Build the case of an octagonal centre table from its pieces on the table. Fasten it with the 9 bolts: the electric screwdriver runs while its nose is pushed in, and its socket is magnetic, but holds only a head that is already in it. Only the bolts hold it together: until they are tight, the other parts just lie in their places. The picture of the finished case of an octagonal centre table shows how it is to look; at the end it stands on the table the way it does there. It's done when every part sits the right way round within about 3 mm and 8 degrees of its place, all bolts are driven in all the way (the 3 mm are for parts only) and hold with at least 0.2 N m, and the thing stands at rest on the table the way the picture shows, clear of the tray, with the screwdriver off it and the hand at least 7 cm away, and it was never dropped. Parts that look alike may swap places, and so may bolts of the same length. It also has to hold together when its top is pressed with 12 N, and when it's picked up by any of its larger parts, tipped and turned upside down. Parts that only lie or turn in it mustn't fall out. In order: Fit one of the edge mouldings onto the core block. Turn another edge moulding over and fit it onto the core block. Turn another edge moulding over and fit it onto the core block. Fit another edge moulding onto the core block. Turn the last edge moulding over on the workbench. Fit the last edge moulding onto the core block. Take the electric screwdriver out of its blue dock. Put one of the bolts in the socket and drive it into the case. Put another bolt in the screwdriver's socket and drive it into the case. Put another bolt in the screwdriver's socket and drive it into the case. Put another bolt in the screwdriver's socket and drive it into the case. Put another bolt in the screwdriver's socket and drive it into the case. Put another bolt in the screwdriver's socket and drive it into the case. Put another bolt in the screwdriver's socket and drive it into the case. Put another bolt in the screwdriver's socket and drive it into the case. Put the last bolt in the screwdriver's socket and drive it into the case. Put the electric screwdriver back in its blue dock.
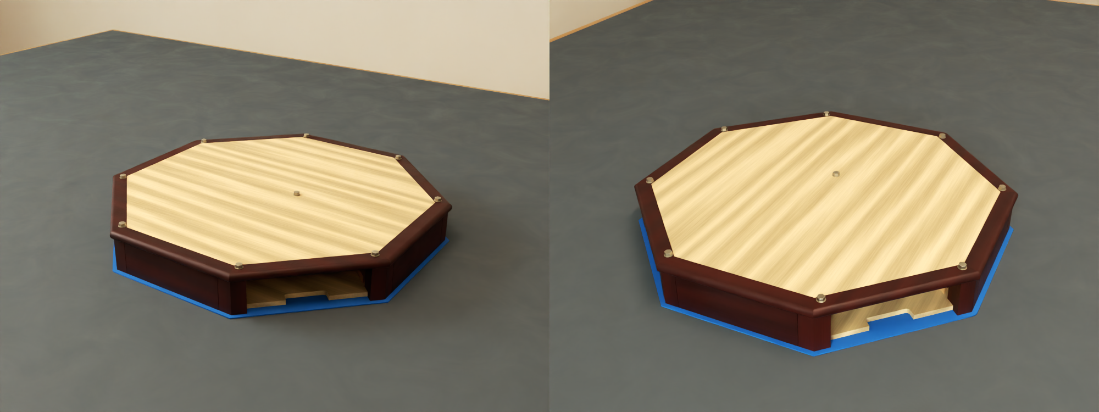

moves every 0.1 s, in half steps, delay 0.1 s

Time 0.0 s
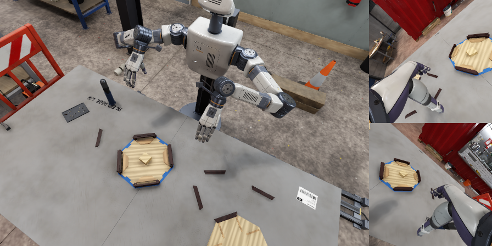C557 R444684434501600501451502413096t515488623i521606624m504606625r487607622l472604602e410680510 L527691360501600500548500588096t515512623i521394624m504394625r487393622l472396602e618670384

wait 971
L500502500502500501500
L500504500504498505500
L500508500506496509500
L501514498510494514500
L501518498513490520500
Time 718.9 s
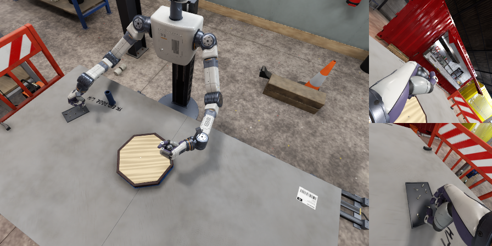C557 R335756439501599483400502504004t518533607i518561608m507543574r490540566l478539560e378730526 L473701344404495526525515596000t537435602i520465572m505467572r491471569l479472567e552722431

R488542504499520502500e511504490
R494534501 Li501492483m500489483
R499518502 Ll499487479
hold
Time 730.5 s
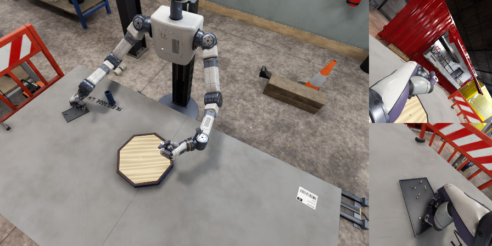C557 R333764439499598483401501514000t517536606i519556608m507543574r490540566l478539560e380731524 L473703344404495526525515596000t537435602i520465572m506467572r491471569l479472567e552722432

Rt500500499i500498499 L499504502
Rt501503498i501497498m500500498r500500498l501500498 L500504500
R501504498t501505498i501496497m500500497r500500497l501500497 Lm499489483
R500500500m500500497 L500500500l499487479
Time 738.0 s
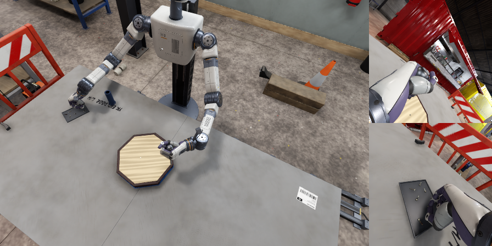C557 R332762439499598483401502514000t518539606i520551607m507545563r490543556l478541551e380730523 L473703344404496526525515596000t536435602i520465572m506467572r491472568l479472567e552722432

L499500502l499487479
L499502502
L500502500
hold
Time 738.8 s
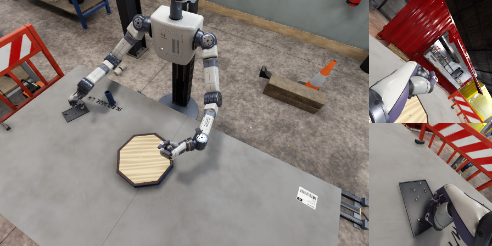C557 R332762439499598483401502514000t518539606i520551607m507545563r490543556l478541551e380730523 L473703344404495526525515596000t536435602i520465572m506467572r491471569l479472567e552722432

hold
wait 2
Lr499488484
Ri500496498 Lm499489483
hold
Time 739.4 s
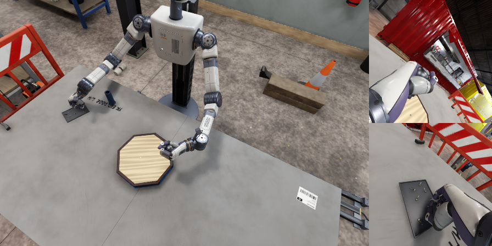C557 R332762439499598483401502514000t518539606i520551607m507545563r490543556l478541551e380730523 L473704344404495526525515596000t536435602i520465572m506467572r491471569l479472567e552722432

hold
hold
hold
hold
hold
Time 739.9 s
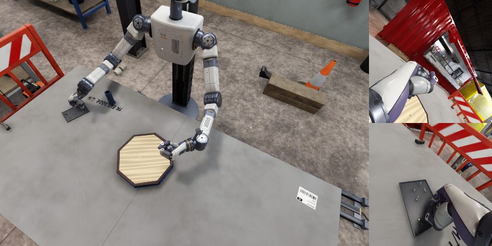C557 R332762439499598483401502514000t518539606i519551608m507545563r490543556l478541551e380730523 L473704344404495526525515596000t536435602i520465572m505467572r491471569l479472567e552722432

hold
hold
hold
Lm500489484
Lr498488483
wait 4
Lr499487485l498488479
hold
hold
Lr498487486
L500496500
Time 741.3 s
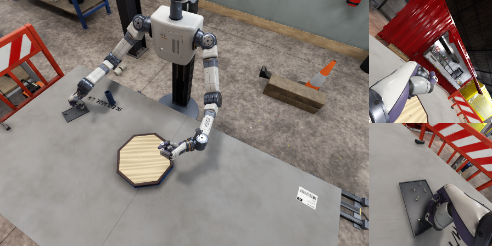C557 R332762439499598483401502514000t518539606i519551608m507545563r490543556l478541551e380730523 L473703344404495526525515596000t536435602i520465572m505467572r491472567l479472567e552722432

L500492500
hold
Lr499487486
L500502500l499487479
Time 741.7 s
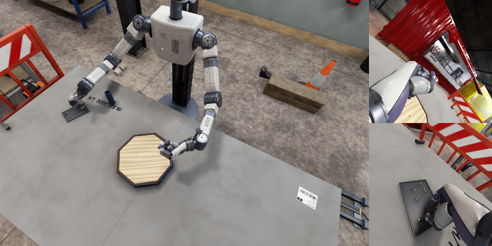C557 R332762439499598483401502514000t518539606i519551608m507545563r490543556l478541551e380730523 L473703344404495526525515596000t536435602i520465572m505467572r491472567l479472567e552722432

L500504500t498492495
Lm500489483
hold
hold
Lr498487487
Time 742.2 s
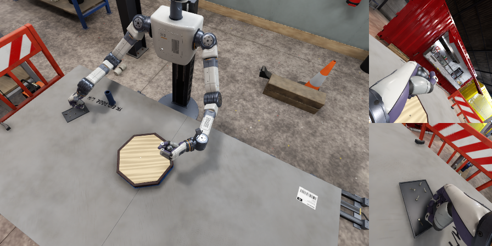C557 R332762439499598483401502514000t518539606i519551608m507545563r490543556l478541551e380730523 L473703344404495526525515596000t537435602i520465572m505467572r491472568l479472567e551722432

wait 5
L501498503498500499500
hold
hold
L500500500
hold
L500502500t497493496i503492482
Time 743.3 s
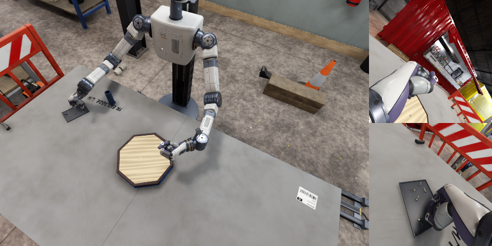C557 R332762439499598483401502514000t518539606i519551608m507545563r490543556l478541551e380730523 L473704344404495526525515596000t537435602i520465572m505467572r491472568l479472567e552722432

L500504500
L500506500
L500504500
L500502500r499487487
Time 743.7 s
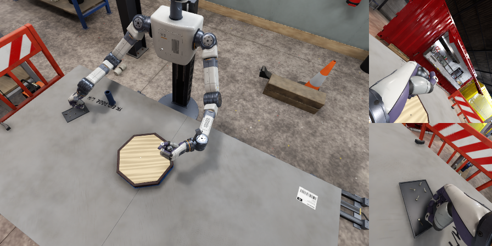C557 R332762439499598483401502514000t518539606i519551608m507545563r490543556l478541551e380730523 L473705344404495526525515596000t537435602i520465572m505467572r491472568l479472567e551723432

L500502500t497492495
L500502500
hold
hold
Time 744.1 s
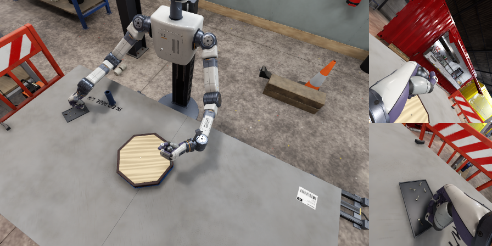C557 R332762439499598483401502514000t518539606i519551608m507545563r490543556l478541551e380730523 L473705344404495526525515596000t537435602i520465572m505467572r492471569l479472567e551723432

Li502492483
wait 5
Rt500504498 Lr498488485
hold
hold
hold
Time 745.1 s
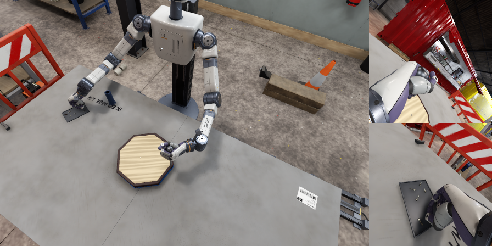C557 R332762439499598483401502514000t518539606i519551608m507545563r490543556l478541551e380730523 L473705344404495526525515596000t537435602i520465572m505467572r491471569l479472567e551723432

hold
hold
hold
hold
Lr499488484
hold
hold
Li501492482
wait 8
Li502492482
Lr498488483
hold
hold
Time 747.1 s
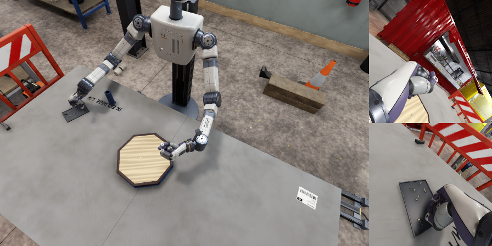C557 R332762439499598483401502514000t518539606i519551608m507545563r490543556l478541551e380730523 L473705344404495526525515596000t536435602i519465572m505467572r491471569l479472567e551723432

hold
R501496498500496500500 L502502501
R507484497500488500500 L502504501r498487485
R515474495500478500500 L502508501t498491495
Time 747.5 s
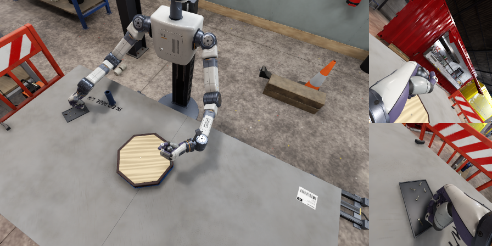C557 R332762439499598483401502513000t518539606i519551608m507545563r490543556l478541551e380730523 L473705344404495526525515596000t536435602i519465572m505467572r491472567l479472567e551723432

R522472493500468500500 L501512498r499487486
R523474491500462500500 L501516498
R524474489500460500500 Lm500489484
R524474489500460500500
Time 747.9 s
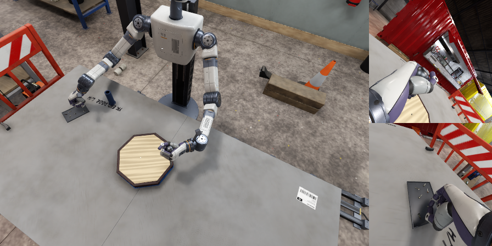C557 R336756438502598483400501494000t518539606i519551608m507545563r490543556l478541551e378729527 L473706344404495526525515596000t537435603i520465572m506467572r492472567l479472567e551723432

R524474489500460500500 L502512497t497491494r498487486
R524476489501460498500
R525476488501460498500
R526476486500460500500e482482517
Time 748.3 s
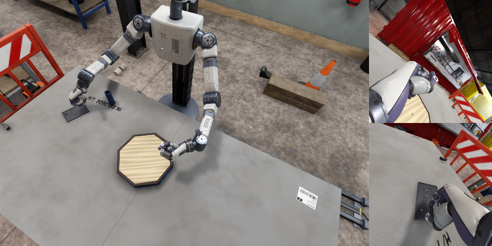C557 R341751436507599484406501467000t518539606i519551608m507545563r490543556l478541551e375727531 L473706344404496526525515596000t537435602i520465572m506467572r491472567l479472567e550723432

R528478487500460500500 L501512498r498487487
R530482486500460500500
R530484486500460500500
R532484485500460500500
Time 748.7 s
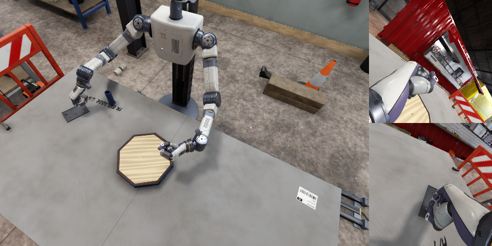C557 R346747434511599487418501443000t518539606i519551608m507545563r490543556l478541551e372724534 L473706344404496526525515596000t537435602i520465572m506467572r491472568l479472567e550723432

R532484485500460500500
R533484483500460500500
R532484485500460500500 L504512498l498488479
R532484485500460500500
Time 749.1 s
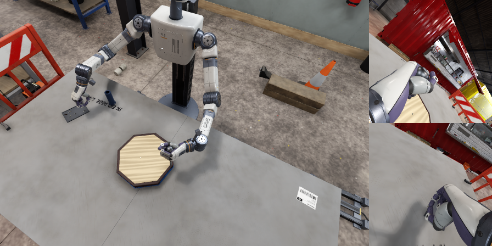C557 R353744431513599491437501422000t518539606i519551608m507545563r490543556l478541551e370722534 L473707344404496526525515596000t537435602i520465572m506467572r491472568l479472567e550723432

R533486486501460503500
R535486487501460503500 L501512498
R534486484502460504500
R533486483501460506500
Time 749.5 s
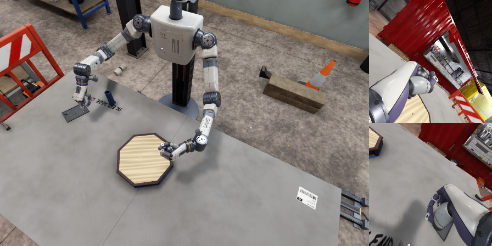C557 R359741429514599495461501408000t518539606i519551608m507545563r490543556l478541551e369720532 L473707344404495526525515596000t537435602i520465572m506467572r491472568l479472567e550723433

R533486483500460507500 L501512498500500500500
R533486486502462508500
R534484489501462510500
R533484486500462512500 L501512498
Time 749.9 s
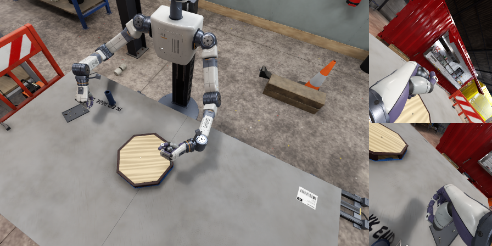C557 R365738426510600499487500401000t518539606i519551608m507545563r490543556l478541551e368718529 L473707344403496526525515596000t537435602i520465572m506467572r491472568l479472567e550723433

R533488486498462513500 Lt497492494
R532488488497464515500 Ll499487478
R531488489495464518500 L502514497r499487487
R531488489492466519500
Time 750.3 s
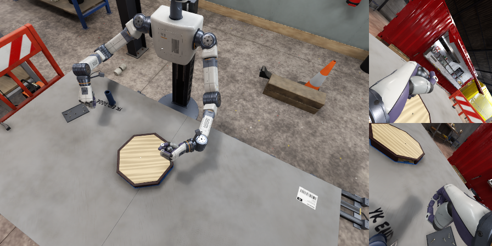C557 R372735424501600499513499401000t518539606i519551608m507545563r490543556l478541551e368716525 L473707344403496526525515596000t537434601i520465572m506467572r491472568l479472567e550723433

R532488488492466519500
R531490489491468521500
R529490488490468522500
R528490490490470522500
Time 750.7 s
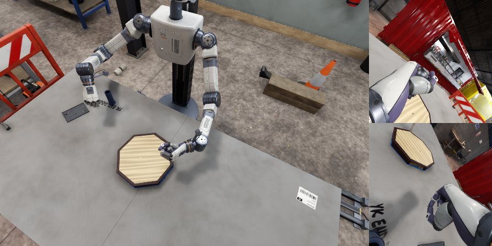C557 R377732422488599493536498407000t518539606i519551608m507545563r490543556l478541551e368715523 L473707344403495526525515596000t536434601i520465572m506467572r492472568l479472567e550723433

R528490490489470521500 Lt497493496
R529490493487470520500 Lr498487488
R530490491486468522500
R528490490484468521500
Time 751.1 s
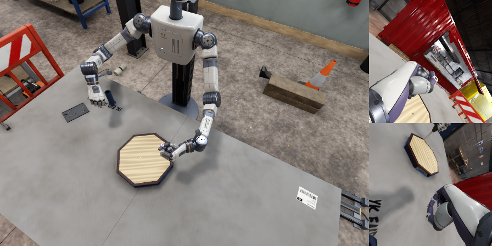C557 R382730420476595481555497416000t518539606i519551608m507545563r490543556l478541551e368715523 L473707344403495526525515596000t536434601i520465572m506467572r492472568l479472567e550723433

R528492490482468520500 Lt497493496m499489483
R526494493482470517500 Lr498488486
R526492493482470517500
R524492492480470516500 Li502492483
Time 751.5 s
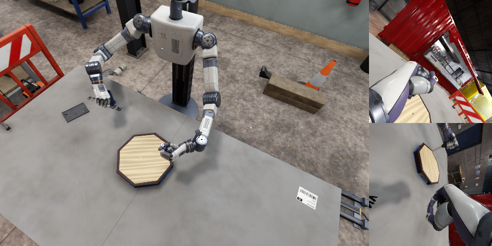C557 R388728418469588464572497431000t518539606i519551608m507545563r490543556l478541551e368715524 L473708344403495526525515596000t536434601i520465572m505467572r491471569l479472567e550723433

R526492493480470513500 Ll498487479
R526492493480470513500 Lr499488485
R526490493477470513500
R527490491477470513500
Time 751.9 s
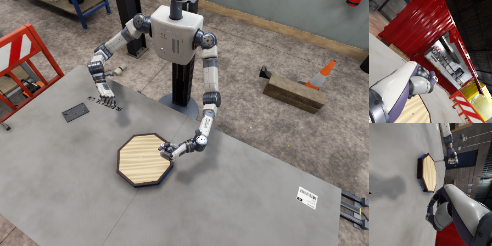C557 R393725416470579446585497447000t518539606i519551608m507545563r490543556l478541551e368716526 L473708344403495526525515596000t536435602i520465572m505467572r491471569l479472567e550723433

R527492491475472512500
R528492490472474513500 Lr498488485
R529492488470476514500
R532492488468478512500 Lr498488484
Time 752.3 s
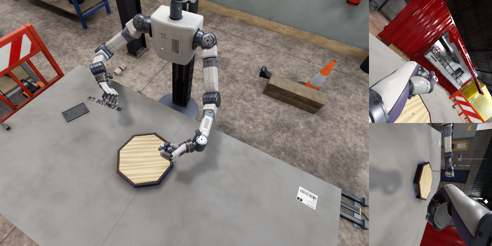C557 R398723414475565428594497465000t518539606i519551608m507545563r490543556l478541551e368718529 L473708344403495526525515596000t536435602i520465572m505467572r491471569l479472567e550723433

R535490487466482511500 Lm500489483
R535492487465484510500
R538490486464488507500
R540488486462490506500 Lr499488484
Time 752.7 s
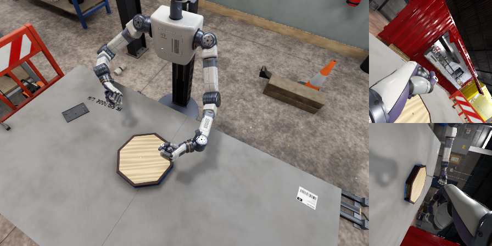C557 R405720412481545413598499478000t518539606i519551608m507545563r490543556l478541551e370721531 L473708344403495526525515596000t536435602i520465572m505467572r491471569l479472567e550723433

R538488486464492507500 Lt498493496l499487479
R531490489470494506500
R517494492
R508498496494498501500
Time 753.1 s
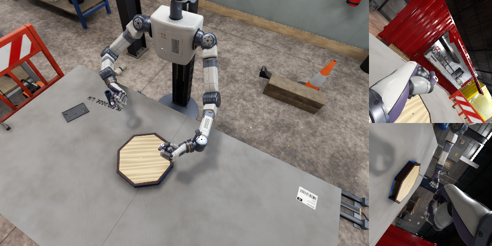C557 R412717409485522404599499484000t518539606i519551608m507545563r490543556l478541551e374726532 L473708344403495526525515596000t537435602i520465572m505467572r491471569l479472567e550723433

hold
hold
R499502497500500500500 Li502492482r498488483
hold
hold
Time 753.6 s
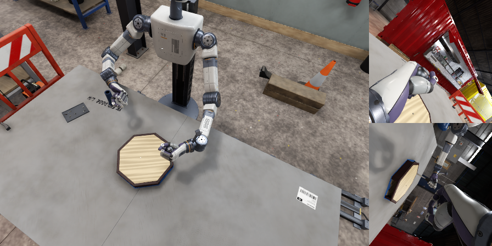C557 R413716409486519403599499485000t518539606i519551608m507545563r490543556l478541551e374727532 L473708344403495526525515596000t537435602i520465572m505467572r491471569l479472567e550723433

hold
hold
hold
L501510498r499487485
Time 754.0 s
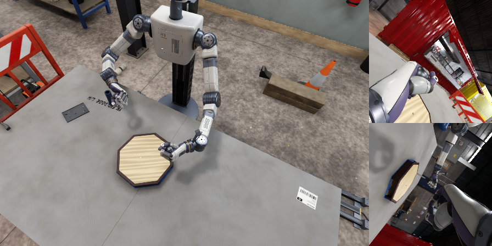C557 R413716409486519403599499485000t518539606i519551608m507545563r490543556l478541551e374727532 L473708344403495526525515596000t537435602i520465572m505467572r491472567l479472567e550723433

Ll498488479
Lr498487486
hold
hold
hold
hold
hold
hold
Lr499487487
hold
Lt497492496
hold
Ll499487479
hold
Lr498487487
hold
hold
Lt497492494
hold
hold
Lt497492495
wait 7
Lt497493496
hold
hold
Ll498488479
hold
hold
hold
Li501492482
hold
hold
Lm500489484
hold
Li502492482
hold
hold
hold
Ll499487478
hold
hold
Lr498487488
hold
hold
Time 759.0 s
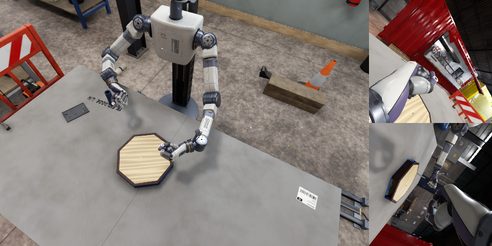C557 R413716409486519403599499485000t518539606i519551608m507545563r490543556l478541551e374727532 L473708344403496526525515596000t536435602i519465572m506467572r491472568l479472567e550723433

hold
Lm500489483r498488486
hold
hold
Lr499488485
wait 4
Ll498487479
hold
Lr499488484
Lm499489483
hold
hold
L501500498
L498482499
